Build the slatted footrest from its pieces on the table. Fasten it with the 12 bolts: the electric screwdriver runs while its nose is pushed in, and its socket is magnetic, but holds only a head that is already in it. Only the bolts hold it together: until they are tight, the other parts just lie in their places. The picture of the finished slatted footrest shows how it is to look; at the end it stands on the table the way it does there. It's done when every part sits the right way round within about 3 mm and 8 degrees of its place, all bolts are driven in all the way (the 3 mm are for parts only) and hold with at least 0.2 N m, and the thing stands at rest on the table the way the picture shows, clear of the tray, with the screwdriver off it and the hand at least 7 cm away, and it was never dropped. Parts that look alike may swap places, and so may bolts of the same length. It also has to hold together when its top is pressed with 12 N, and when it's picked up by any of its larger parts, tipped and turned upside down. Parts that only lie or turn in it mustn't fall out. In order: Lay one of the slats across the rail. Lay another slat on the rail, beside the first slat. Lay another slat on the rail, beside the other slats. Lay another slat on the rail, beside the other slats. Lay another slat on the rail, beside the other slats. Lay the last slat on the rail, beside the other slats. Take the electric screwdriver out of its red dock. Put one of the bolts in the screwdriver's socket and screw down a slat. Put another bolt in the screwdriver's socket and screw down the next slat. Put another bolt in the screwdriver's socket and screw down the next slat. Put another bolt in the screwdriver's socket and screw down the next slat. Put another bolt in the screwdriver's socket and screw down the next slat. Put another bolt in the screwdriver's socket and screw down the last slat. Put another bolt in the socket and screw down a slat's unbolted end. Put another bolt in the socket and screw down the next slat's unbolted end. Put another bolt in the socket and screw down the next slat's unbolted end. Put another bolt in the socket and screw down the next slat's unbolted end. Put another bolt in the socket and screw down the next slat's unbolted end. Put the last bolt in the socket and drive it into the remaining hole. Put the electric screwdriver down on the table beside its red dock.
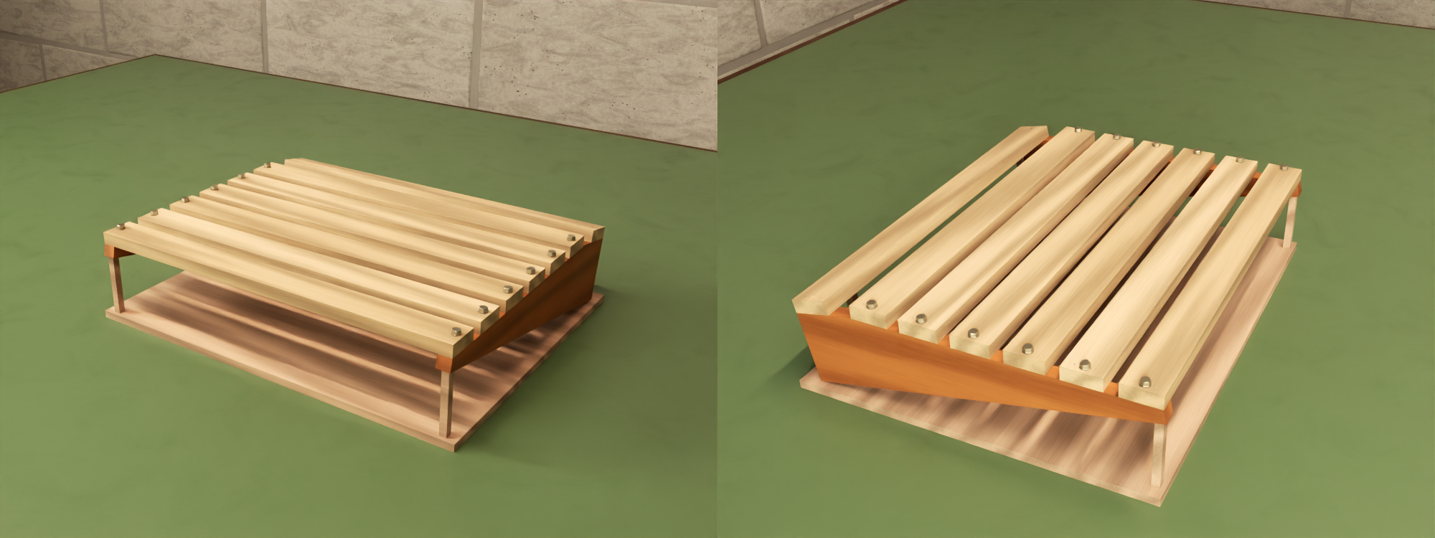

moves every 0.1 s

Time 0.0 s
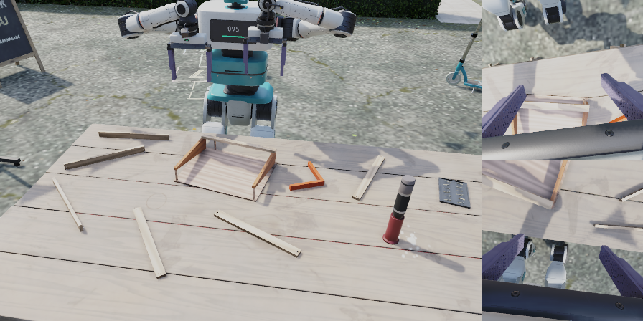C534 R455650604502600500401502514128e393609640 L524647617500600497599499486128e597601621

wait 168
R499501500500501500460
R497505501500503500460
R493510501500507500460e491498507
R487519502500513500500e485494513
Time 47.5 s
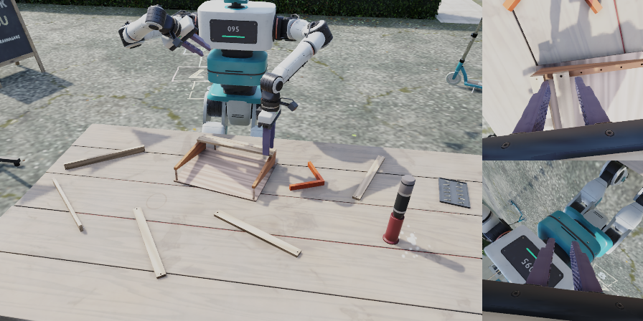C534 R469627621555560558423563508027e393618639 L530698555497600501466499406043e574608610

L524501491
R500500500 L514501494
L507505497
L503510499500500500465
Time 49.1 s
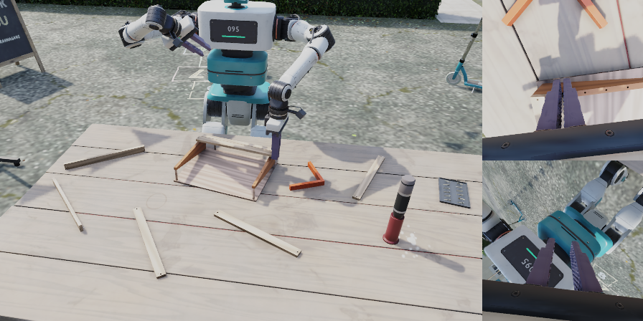C534 R469627621555560558423563508027e393617639 L535704553497600501466499406005e576612610

hold
hold
L501500500
L503498499500500500531
L504492498
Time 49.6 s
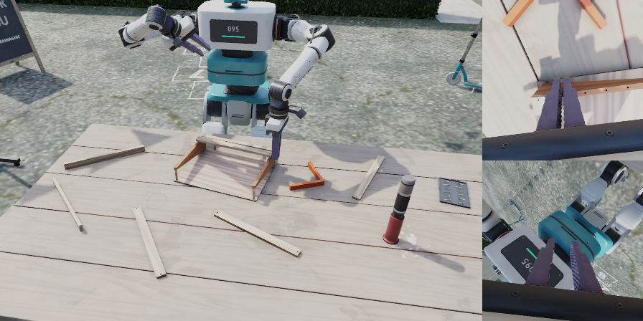C534 R469627621555560558423563508027e393618639 L535704553497600501466500406005e576612610

L503487498
L501490499
hold
hold
L501500500
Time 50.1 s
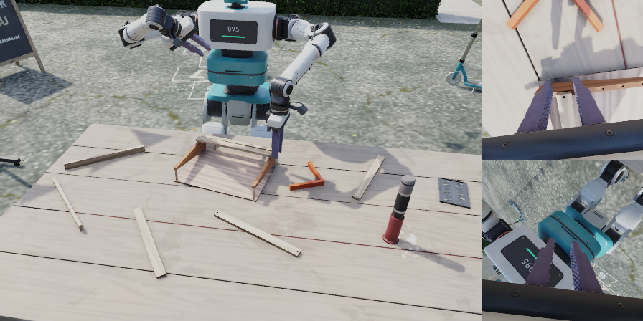C534 R469627621555560558423563508027e393618639 L536700552497600501466499406036e577610610

hold
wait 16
L498498501500501500505
L495495502
L488494504
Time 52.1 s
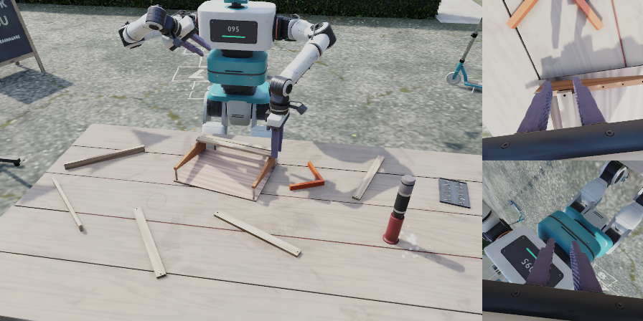C534 R469627621555560558423563508027e393617639 L535700552497600501465499406036e576609610

L480497507
L471499511500500499497
L463500514
L458500516
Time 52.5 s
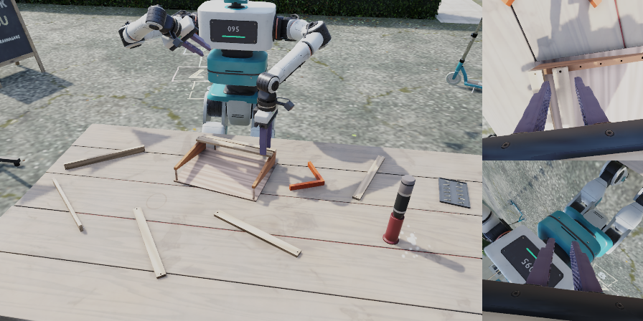C534 R469627621555560558423563508027e393617639 L523698557498600500465500406041e570608609

L455500518500500501507
L455500518
L456500517
L456501517500500500500
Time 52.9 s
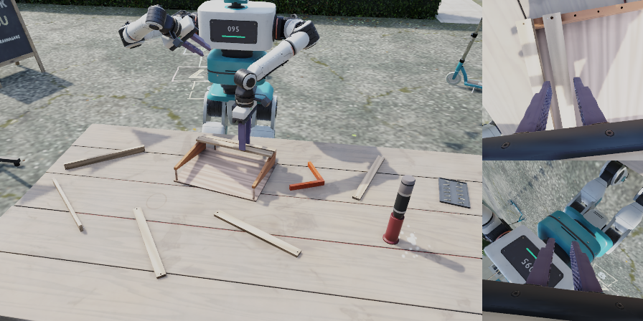C534 R469627621555560558423563508027e393617639 L504699564497600500465499406038e559607608

L455500517
L455500518
L456500518
L460501516500500500503e467501505
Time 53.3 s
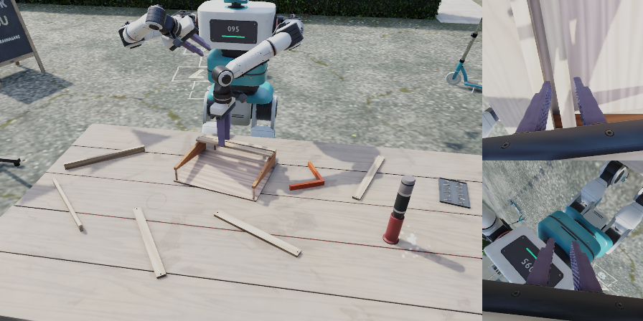C534 R469627621555560558423563508027e393617639 L484699572498600500465500406038e544609609

L465502513
L473503510
L483506507
L491504503500500501495
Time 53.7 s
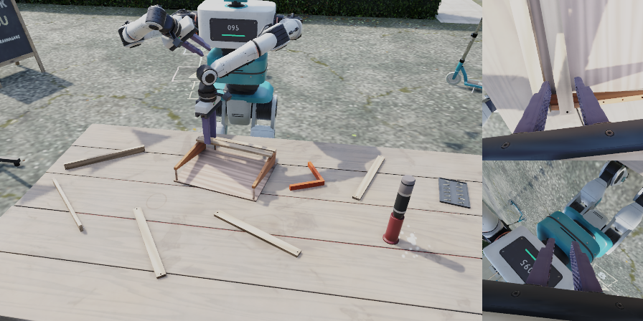C534 R469627621555560558423563508027e393617639 L473700576498600500465500406041e534610611

hold
hold
L500500499499500500505
hold
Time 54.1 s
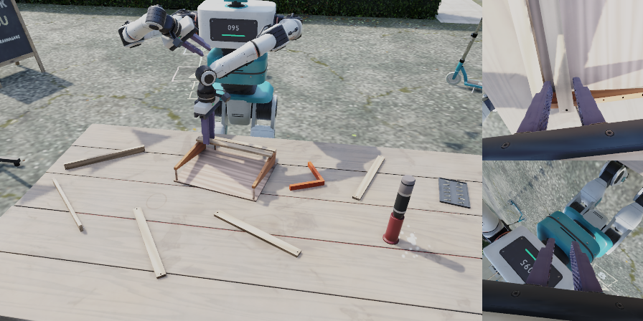C534 R469627621555560558423563508027e393617639 L471701577497600500465499406036e533611611

hold
hold
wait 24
L500500499501500500500
L500500498
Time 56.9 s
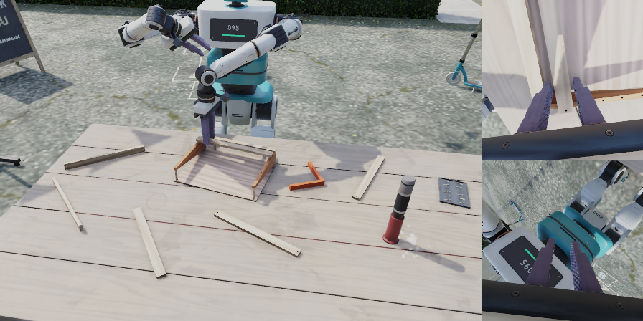C534 R469627621555560558423563508027e393617639 L471700576498600500465500406036e533611611

L501500502
L503500507
L504500506
L502500503
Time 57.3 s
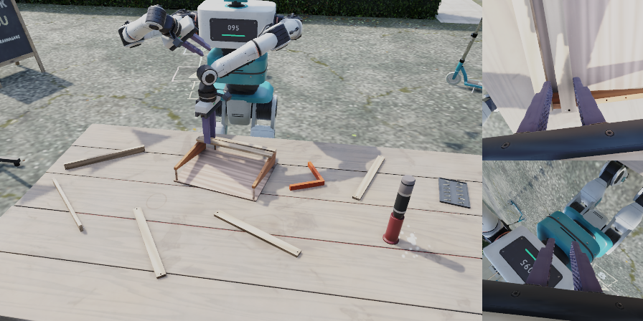C534 R469627621555560558423563508027e393617639 L472700578497600500465499406037e535610611

L499500497
L497500491
L497500492
L498501497
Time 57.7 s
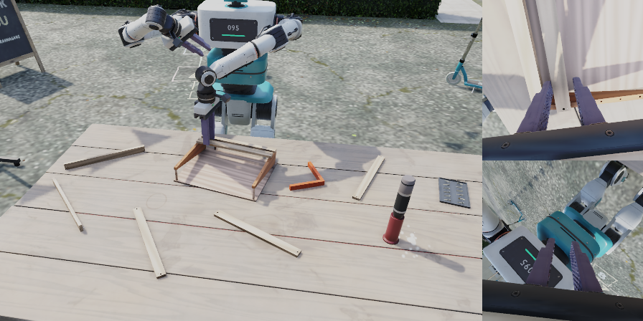C534 R469627621555560558423563508027e393617639 L471701576498600501465500406036e533611611

L500500500
L501500502
L501500503
hold
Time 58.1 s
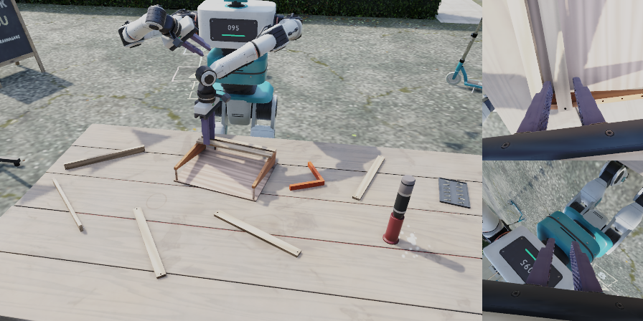C534 R469627621555560558423563508027e393617639 L472701576497600501465500406036e533611611

hold
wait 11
L500499500
L500496501
L500494501
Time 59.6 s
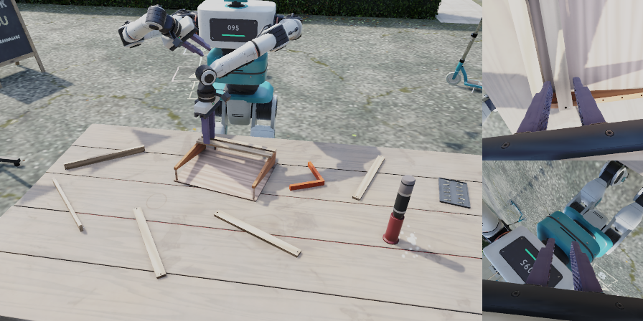C534 R469627621555560558423563508027e393617639 L472700577498600500465500406036e534610611

L500494501
L500495501
L500497500
hold
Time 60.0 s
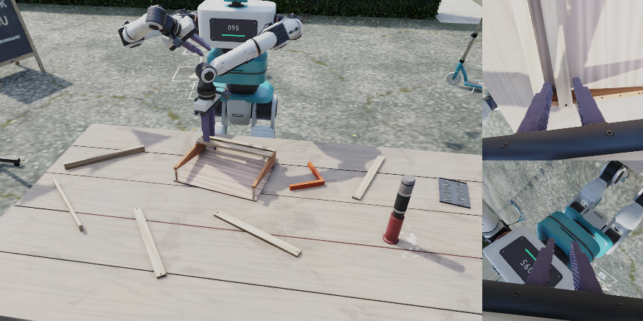C534 R469627621555560558423563508027e393617639 L472698577497600500465499406036e534609611

hold
L500500501500500500473
hold
hold
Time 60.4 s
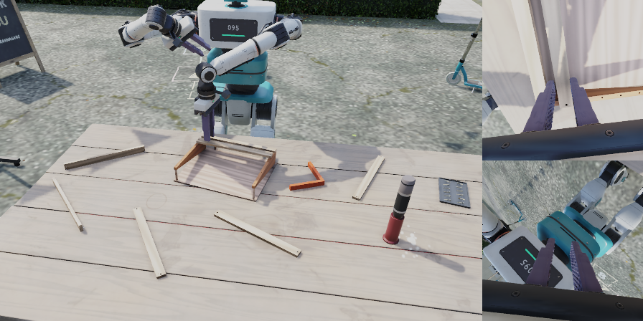C534 R469627621555560558423563508027e393617639 L472698577497600500465499406015e534609611

hold
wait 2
L500501500
L500503499
L500504499
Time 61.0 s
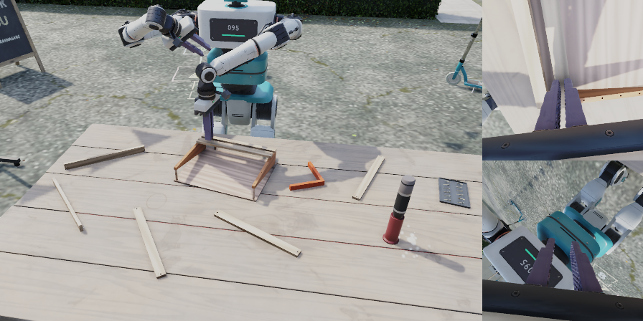C534 R469627621555560558423563508027e393617639 L472698577497600500465499406008e534609611

L500503500
hold
hold
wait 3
L500501500
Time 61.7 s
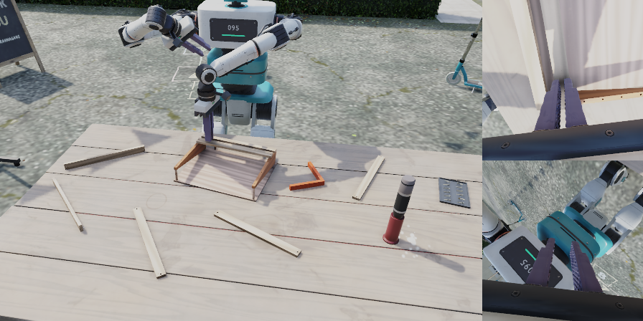C534 R469627621555560558423563508027e393617639 L472699577497600500465500406008e534610611

L500503500
L500505500
L500505500
L500504500
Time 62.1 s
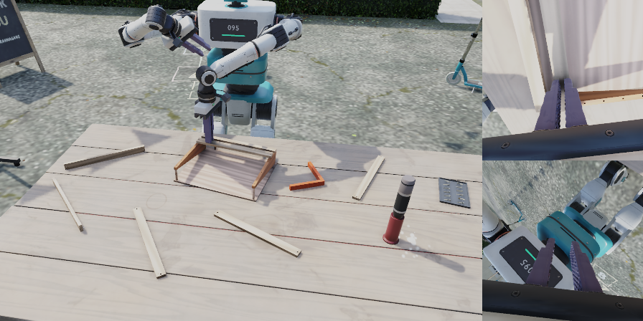C534 R469627621555560558423563508027e393617639 L472701577497600500465499406008e534611611

L500501500
L500497500500500500528
L500496500
L501497500
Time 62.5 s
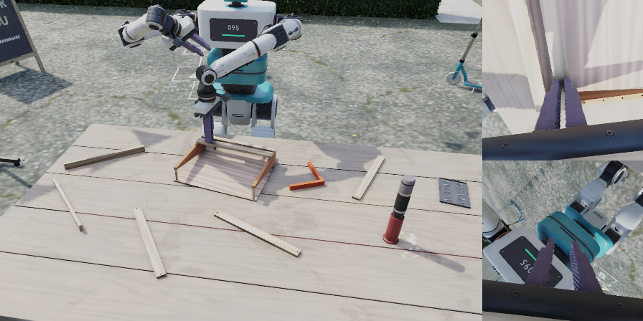C534 R469627621555560558423563508027e393617639 L472700577497600500465499406018e534610611

L500498500
L500499500
hold
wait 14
R500501500500500500503 L500499500500500500508
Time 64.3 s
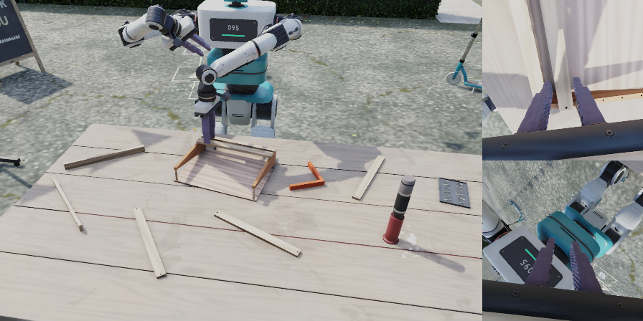C534 R469627621555560558423563508027e393617639 L472700577497600500465499406036e534610611

R497504498499501502500 L500495500
R492509495498504504500 L500490500
R485517491497508507500 L505481499
R478526488496511510500 L512475498
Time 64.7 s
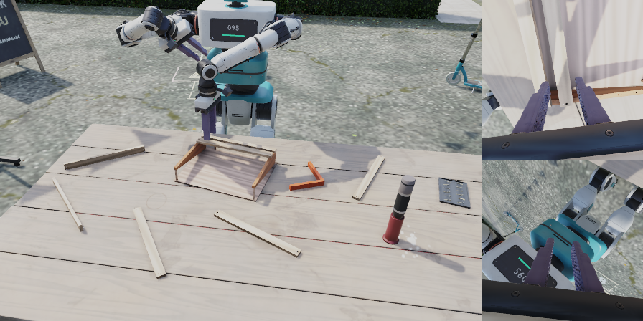C534 R465631618555565553420558511030e390617641 L473695577497600500465499406044e535607611

R472533484495514512500 L521477497
R469537481494516514500 L527484497
R467539481494516515500 L523490497
R467539480494517516500 L515494498
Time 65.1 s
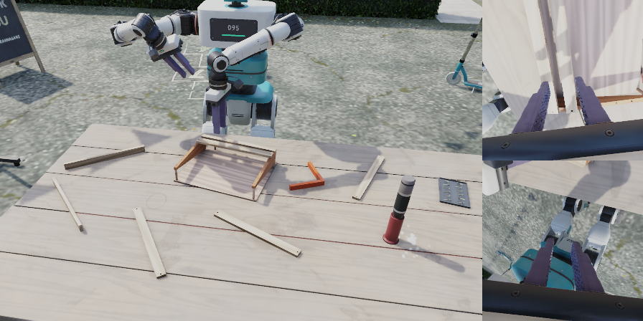C534 R452647611550579535414543526030e382619649 L482687575497600500465499406044e545601610

R465539480493517516500 L507497499
R465538480493517516500
R465538480493516515500 L500500500
R465538480494516515500
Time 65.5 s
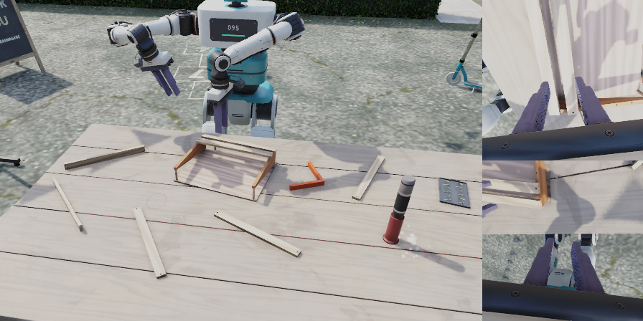C534 R436664602536592515414526545030e376621655 L484687575497600500465499406044e547600610

R464537481494517516500e492501512
R463537482493517516500
R464537482493517515500
R464537482493517515500
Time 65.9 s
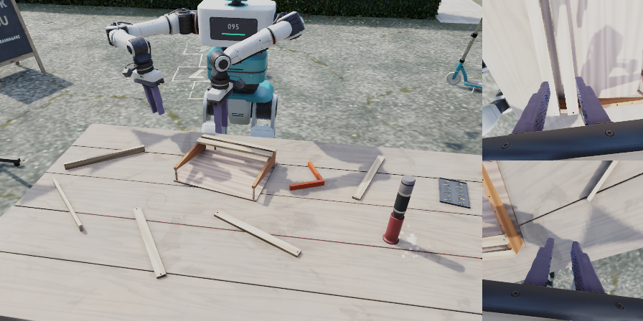C534 R420680594516599500424513564030e373623659 L484687575497600500465499406044e547600610

R464536482493517516500
R464536482493516516500
R464536482494516516500
R464535482494517515500
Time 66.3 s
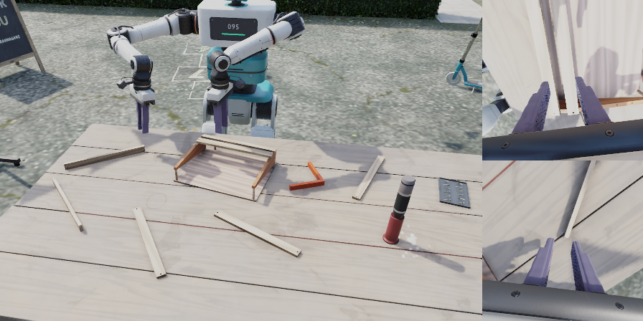C534 R402698585488599489443502582030e374627659 L484687575497600500465499406044e547600610

R467532484494515514500
R471527487494513513500
R479519491495510509500
R487511494497506506500
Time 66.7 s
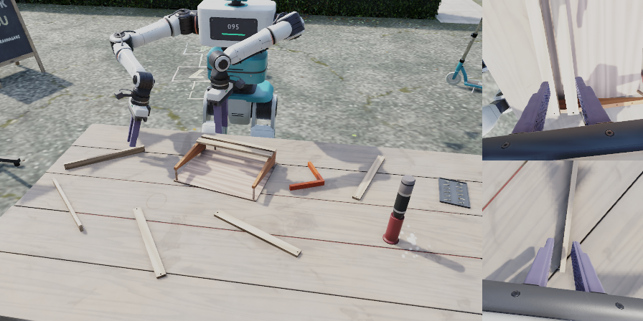C534 R390708580471594486458501591030e377631656 L484687575497600500465499406044e547600610

R494505497
hold
hold
hold
R500500500
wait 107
R499501500
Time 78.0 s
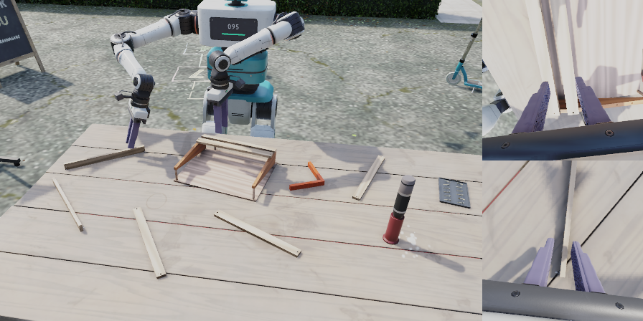C534 R390709580469594485459501591030e377632655 L484687575497600500465499406044e547600610

R498504501
R497509502500499500500
R495515503500497500500
R495518503500497500500
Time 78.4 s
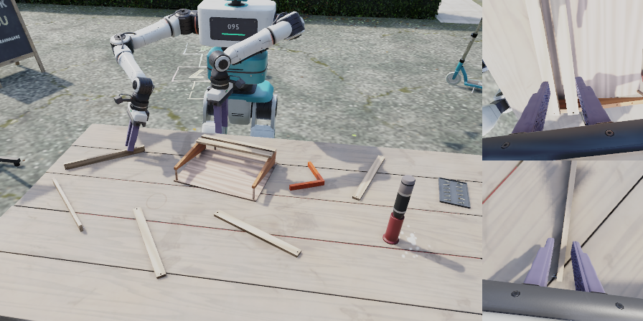C534 R388714581469594484456501590030e377633656 L484687575497600500465499406044e547600610

R497515502
R499510500
R501505500
hold
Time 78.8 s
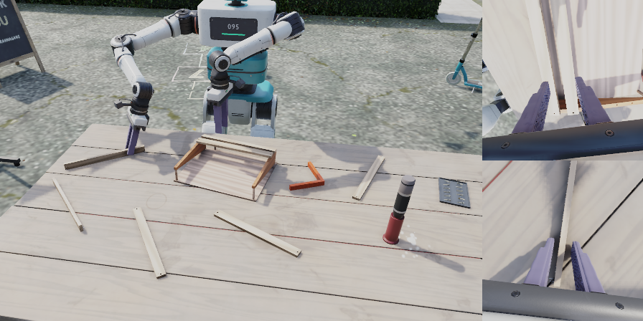C534 R387717581469594484456501590030e377635657 L484687575497600500465499406044e547600610

hold
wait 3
R500501500
R499503500
R499505500
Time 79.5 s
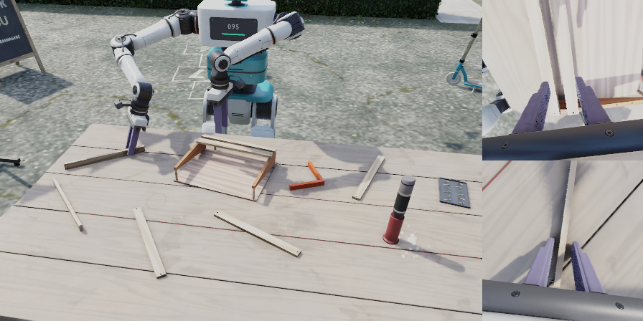C534 R387718581469594484456501590030e377635657 L484687575497600500465499406044e547600610

R500505499
R500505499
R500505500
R500506500
